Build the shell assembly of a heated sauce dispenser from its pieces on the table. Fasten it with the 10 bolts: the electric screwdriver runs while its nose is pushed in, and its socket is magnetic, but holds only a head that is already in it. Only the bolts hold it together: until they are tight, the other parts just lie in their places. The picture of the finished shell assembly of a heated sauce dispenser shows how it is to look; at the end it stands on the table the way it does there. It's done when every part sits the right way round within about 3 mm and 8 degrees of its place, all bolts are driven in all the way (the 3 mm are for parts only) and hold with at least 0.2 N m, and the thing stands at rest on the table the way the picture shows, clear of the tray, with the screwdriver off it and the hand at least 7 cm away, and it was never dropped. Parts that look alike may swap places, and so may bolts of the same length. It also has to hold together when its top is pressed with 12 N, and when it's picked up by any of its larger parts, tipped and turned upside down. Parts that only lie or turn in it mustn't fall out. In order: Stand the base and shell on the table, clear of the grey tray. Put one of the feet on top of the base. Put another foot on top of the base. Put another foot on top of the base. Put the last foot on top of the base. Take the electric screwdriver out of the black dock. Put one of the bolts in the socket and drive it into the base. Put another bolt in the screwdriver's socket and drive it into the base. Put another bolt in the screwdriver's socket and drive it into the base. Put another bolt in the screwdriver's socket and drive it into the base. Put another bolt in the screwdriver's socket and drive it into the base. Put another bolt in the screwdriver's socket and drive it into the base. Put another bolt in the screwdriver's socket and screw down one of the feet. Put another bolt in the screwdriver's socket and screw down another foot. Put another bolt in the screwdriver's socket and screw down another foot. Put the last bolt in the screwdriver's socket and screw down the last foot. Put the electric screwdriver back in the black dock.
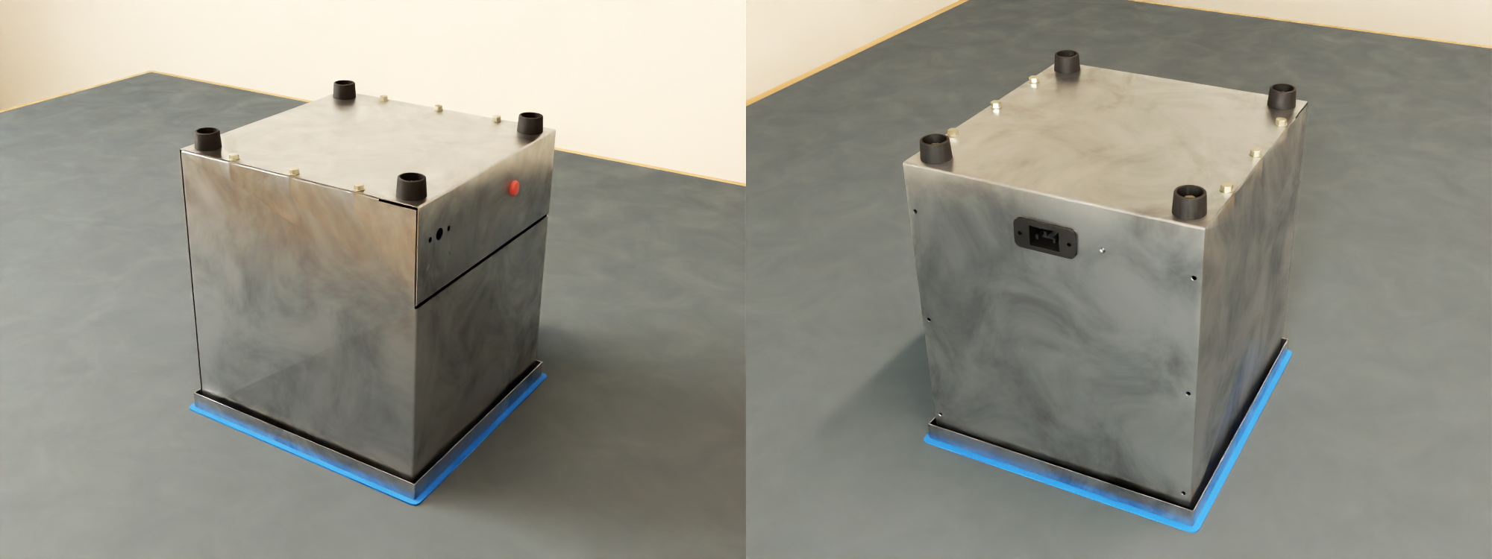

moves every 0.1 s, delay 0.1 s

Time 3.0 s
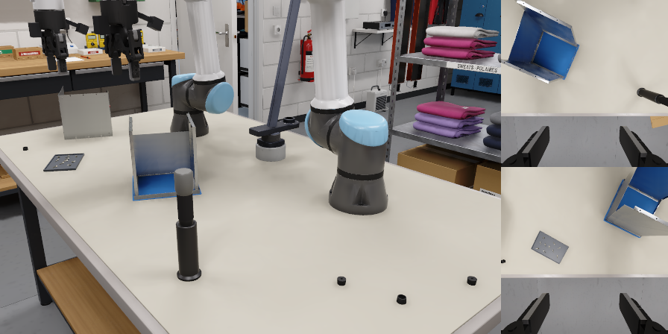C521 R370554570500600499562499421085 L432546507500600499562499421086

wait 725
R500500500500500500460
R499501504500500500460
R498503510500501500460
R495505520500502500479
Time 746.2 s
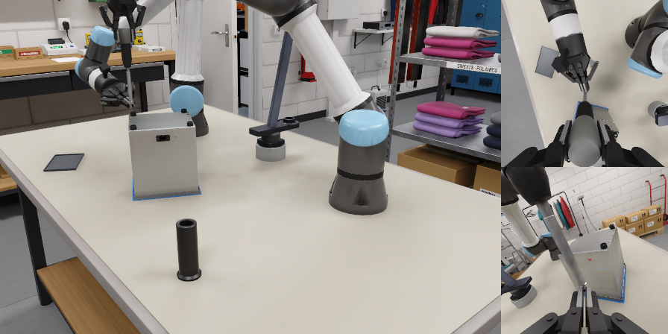C521 R408583606566526430426534442002 L408534604500600498589501547034

R500499500
L500500499
L499501499
L498501499
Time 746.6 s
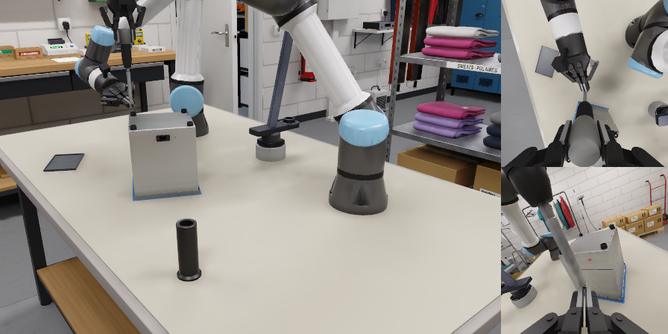C521 R408583606566526430426534442002 L408534603500600498589501547034

hold
L499500499
L498500499
L498500499
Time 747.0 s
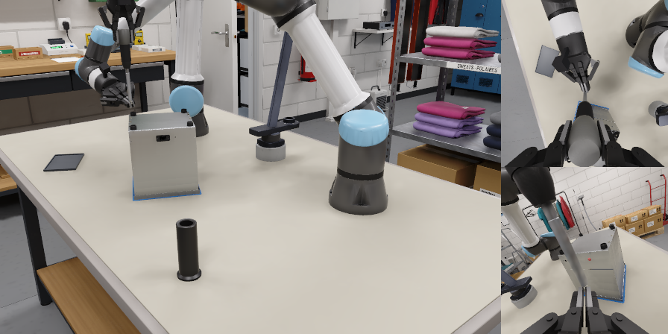C521 R408583606566526430426534442002 L408534603501600498589500546034

R499500499496500504500
R499500498493500509500
R499500499491500512500 L500500500
R498500499490500513500
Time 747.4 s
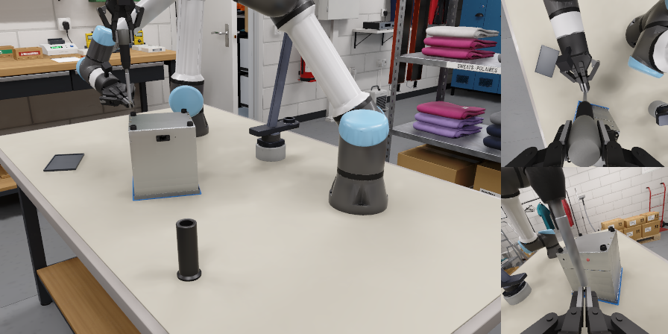C521 R407583606564527428423523440002 L408535603501600498589500546034

R499500499490500512500
R499499499491500511500 L501500501
R499500499494500508500 L500499501500504501500
L500499501500510501500
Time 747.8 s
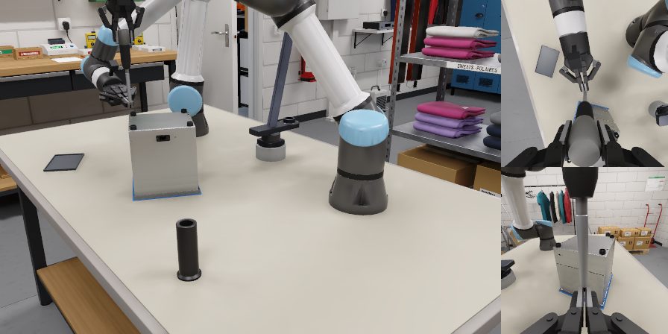C521 R407583605559527424421501439002 L408535603501600498589501546034

L500499501501514500500
L501499501501514500500
L501499500501514500500
L501499500501513500500
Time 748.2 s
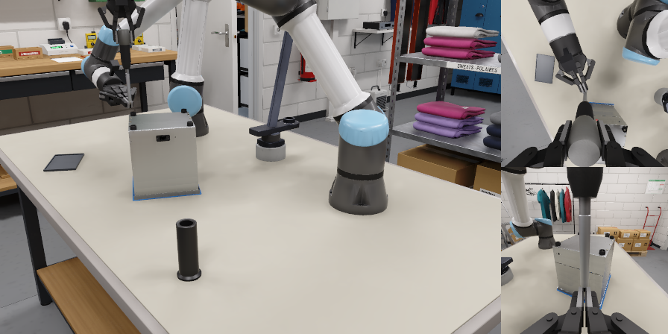C521 R407583605559528424421499439002 L408535603500600497596501528034

L500499500501509500500
hold
hold
hold
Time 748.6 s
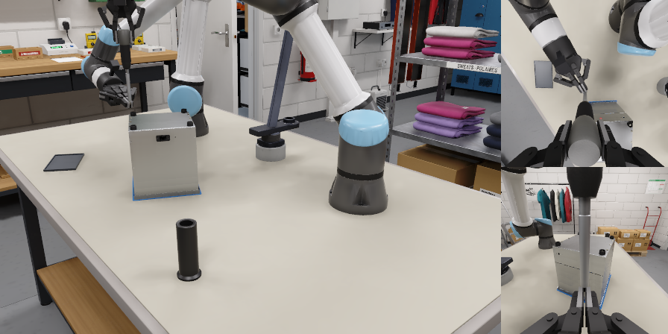C521 R406583605559528424421499439002 L408535603500600498599501517034

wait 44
R500500500500500500503
hold
hold
hold
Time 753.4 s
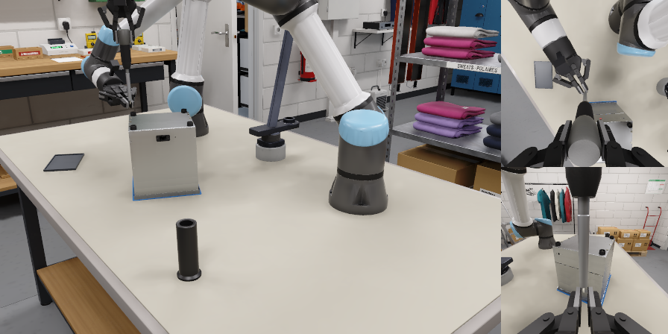C521 R406583605559528424421499439008 L408535603500600498599501517034

hold
L500496500
L501490499
R499499502 L507488492
R496498505500500500522 L517490481
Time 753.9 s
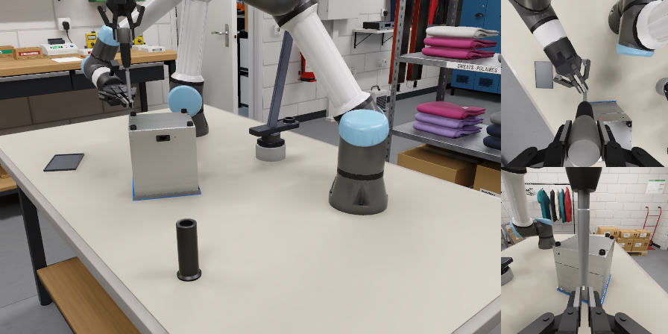C521 R406583605559528424421499439008 L408533603499600498599501517034

R492496511 L525492471
R487495516 L531494465
R484498518 L534497463
R484503519 L535498462
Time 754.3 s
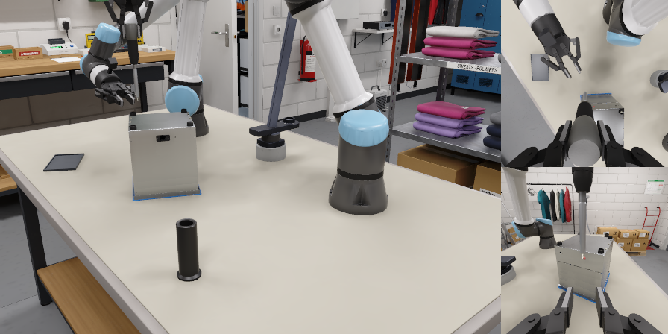C521 R403582610559528424421499439030 L418530592500600499599501517034

R488505516 L535499462
R492504511 L535498462
R496502505 L534498462
L534498462
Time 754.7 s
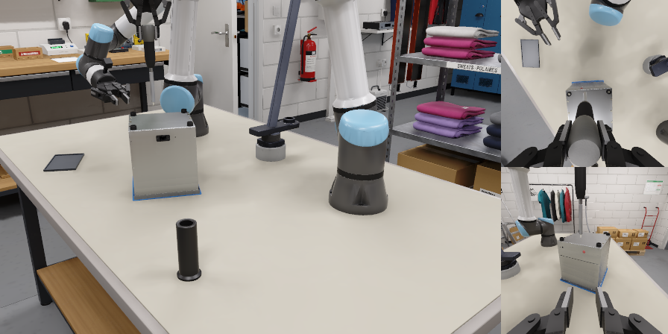C521 R398583617559527424421499439030 L433530575499600499599501517034

L535499462
L534498462
L533498462
L532499463
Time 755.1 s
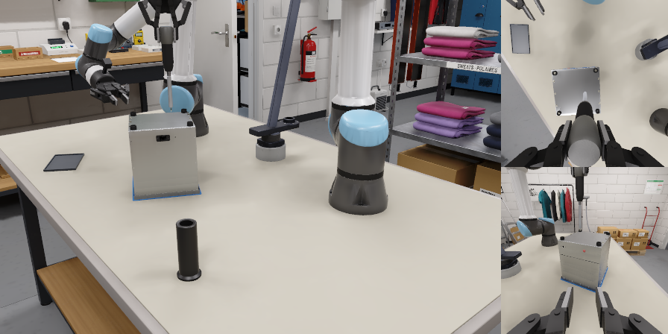C521 R397584617559528424421499439030 L448530558499600499599501517034

L527502469
L519505478
L510505488
L503504495
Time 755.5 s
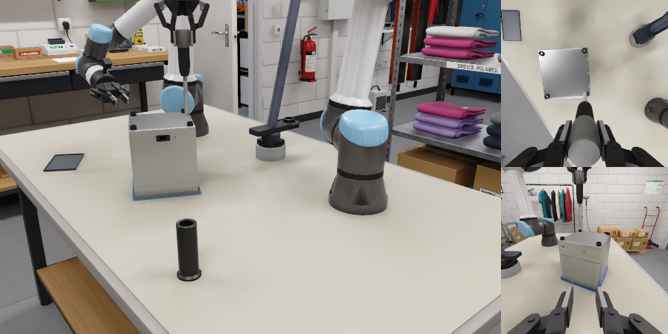C521 R397584617559528424421499439030 L460531545499600499599501517034

L500503500
L499502501
L499501500
L500501500
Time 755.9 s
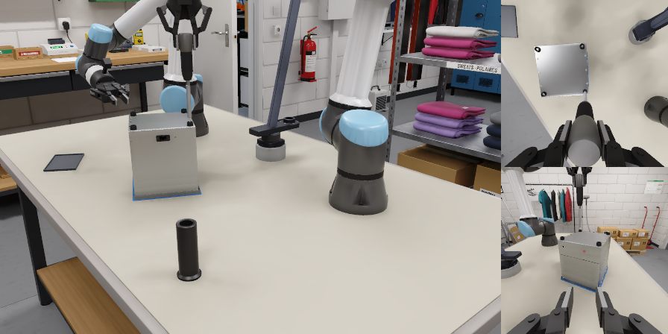C521 R397584617559528424421499439030 L461533544500600498599501517034

L500501500
hold
hold
hold
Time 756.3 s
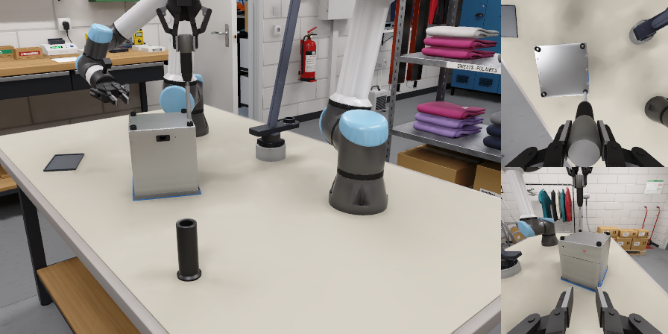C521 R397584617559528424421499439030 L461534544500600498599501517034

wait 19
L500500500
hold
L501500500
L501500500
L500500500
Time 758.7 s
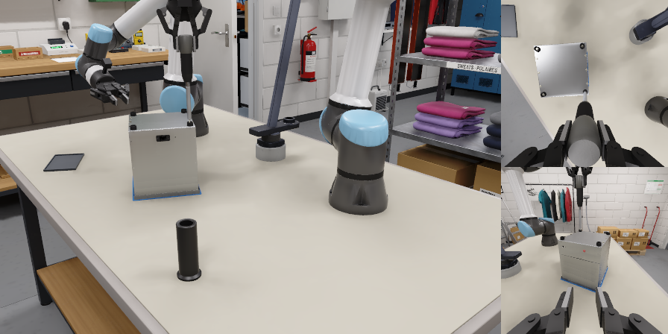C521 R397584617559528424421499439030 L461534544500600498599501517034

L500500500
hold
L500500500
hold
hold
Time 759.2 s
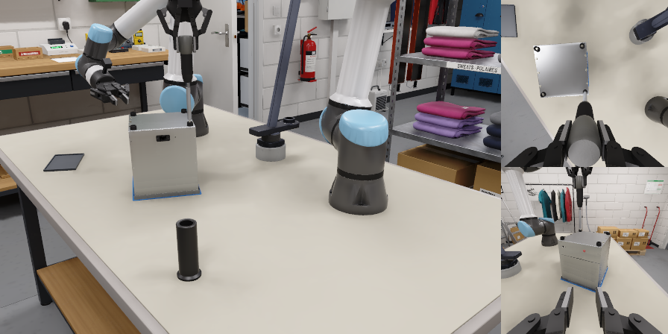C521 R397584617559528424421499439030 L461534544500600498599501517034

hold
L500500500
hold
L500501500
hold
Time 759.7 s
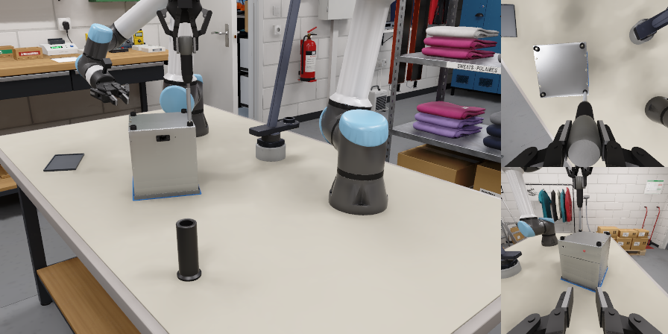C521 R397584617559528424421499439030 L461535544500600498599501517034

hold
hold
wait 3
L500500500
L500501501
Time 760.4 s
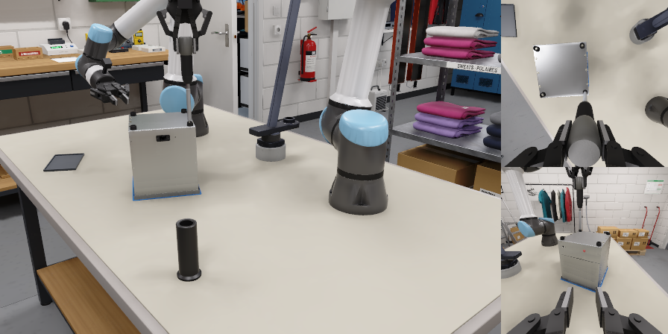C521 R397584617559528424421499439030 L461535544500600498599501517034

L500501500
L500501500
hold
hold
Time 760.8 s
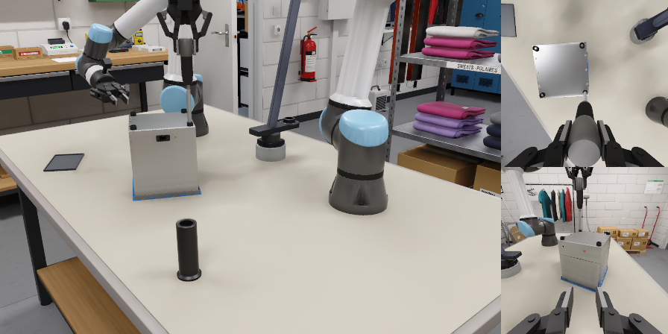C521 R397584617559528424421499439030 L461536544500600498599501517034

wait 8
L500500500
hold
hold
hold
hold
L499500500
hold
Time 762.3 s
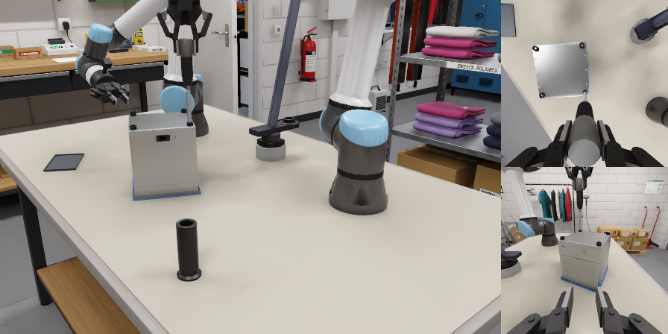C521 R397584617559528424421499439030 L461536544500600498599501517034

L500500500
hold
hold
hold
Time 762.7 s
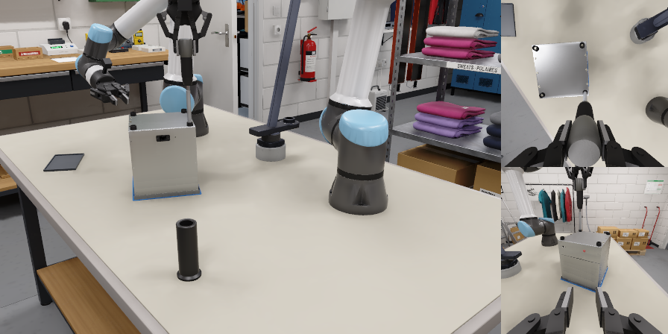C521 R397584617559528424421499439030 L461536544500600498599500517034

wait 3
L500501500
L500503500
L500505500
L500506500
L500505500
hold
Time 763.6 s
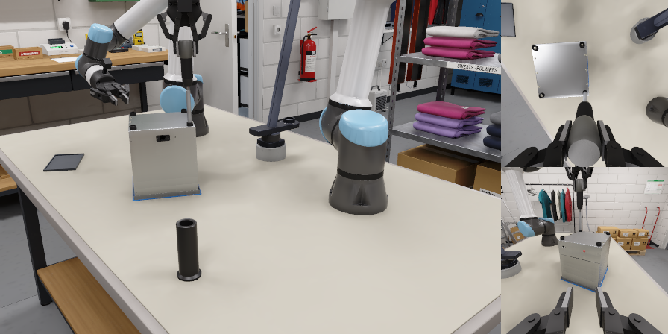C521 R397584617559528424421499439030 L461537544500600498599500517034

L500504500
hold
hold
hold
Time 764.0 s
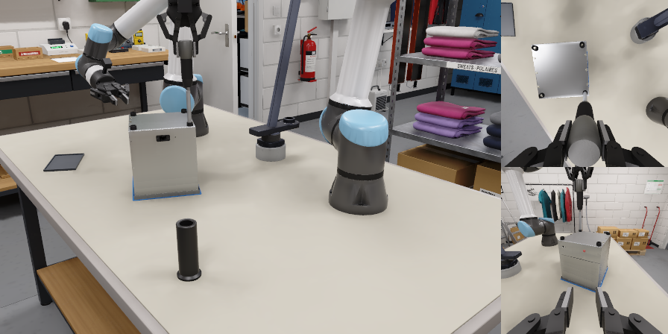C521 R397584617559528424421499439030 L461537544500600498599500517034

hold
hold
L500504500
hold
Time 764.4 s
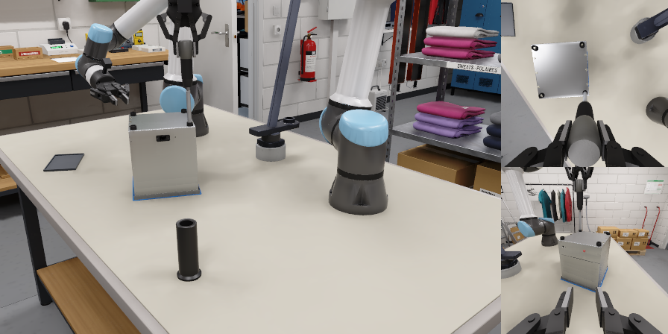C521 R397584617559528424421499439030 L461537544500600498599500517034

hold
L500504500
hold
L500504500
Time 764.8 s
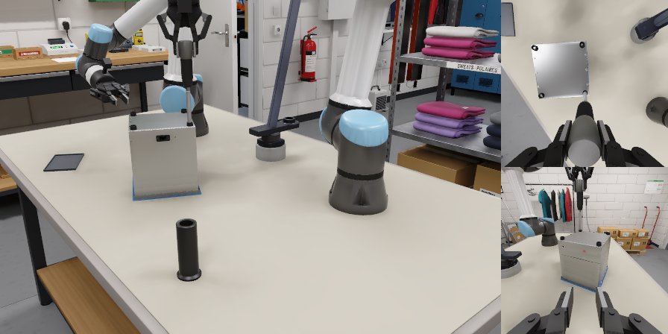C521 R397584617559528424421499439030 L461537544500600498599500517034

hold
hold
L500504500
hold
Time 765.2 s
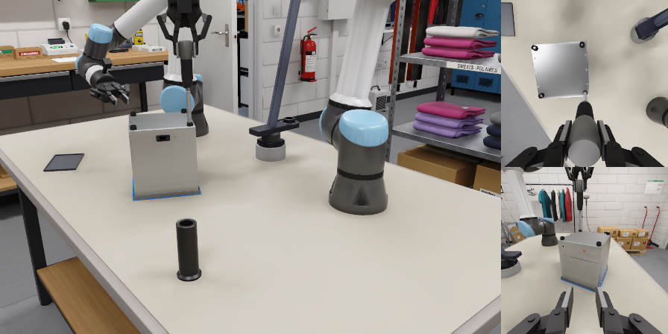C521 R397584617559528424421499439030 L461538544500600498599500517034

hold
L500504500
hold
hold
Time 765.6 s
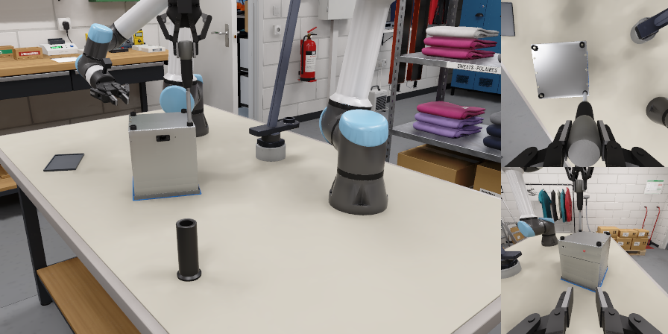C521 R397584617559528424421499439030 L461538544500600498599500517034

L500504500
hold
hold
L500504500
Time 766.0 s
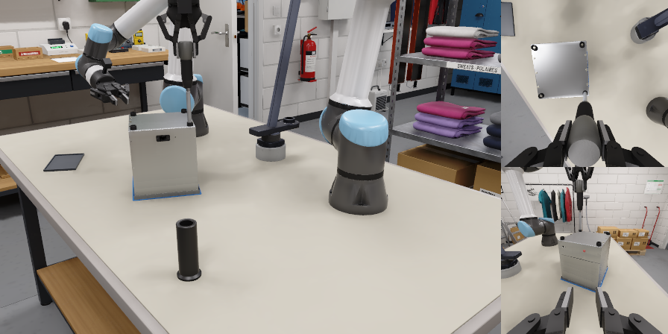C521 R397584617559528424421499439030 L461538544500600498599500517034

hold
hold
hold
hold
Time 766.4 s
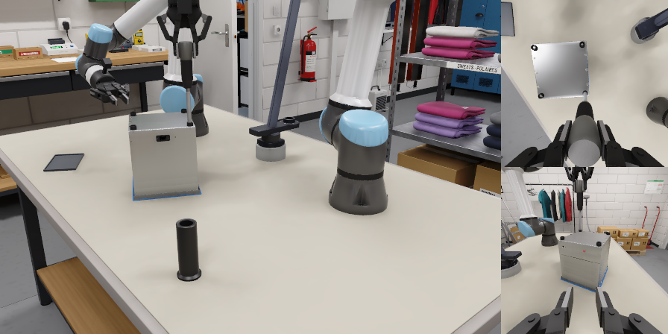C521 R397584617559528424421499439030 L461538544500600498599500517034

hold
hold
hold
L500504500
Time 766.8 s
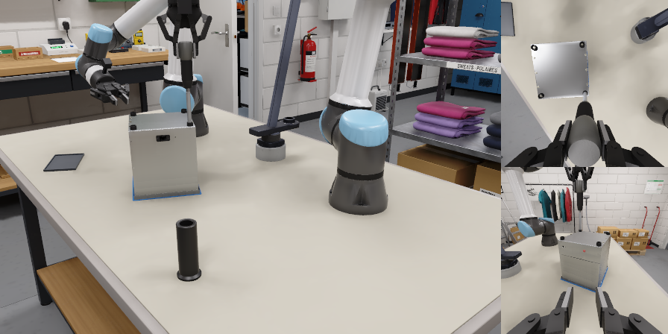C521 R397584617559528424421499439030 L461538544500600498599500517034

hold
hold
hold
hold
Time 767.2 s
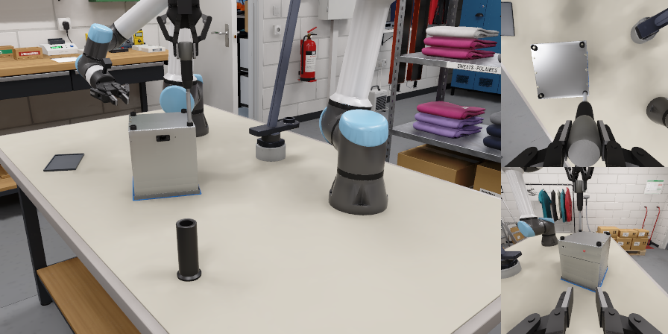C521 R397584617559528424421499439030 L461538544500600498599500517034

hold
hold
hold
L500504500
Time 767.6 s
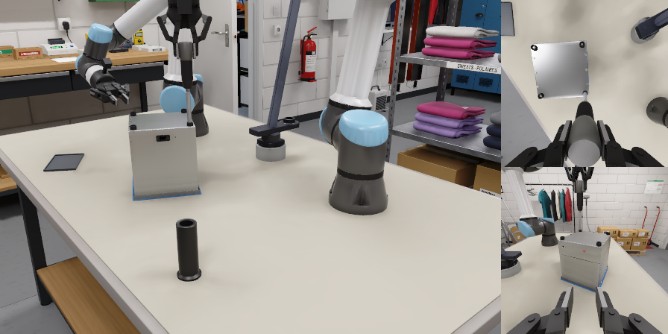C521 R397584617559528424421499439030 L461538544500600498599500517034

hold
hold
hold
hold
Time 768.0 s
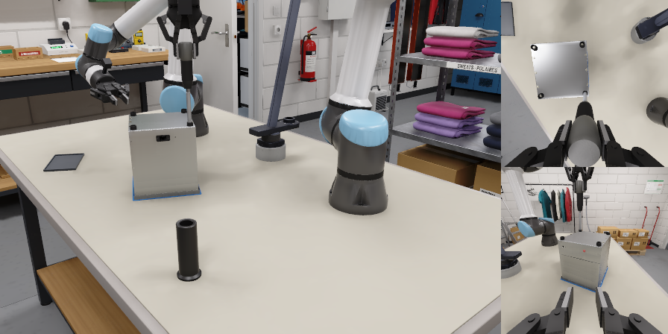C521 R397584617559528424421499439030 L461538544500600498598500517034

L500504500
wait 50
L500502500
L500497500
L500492498
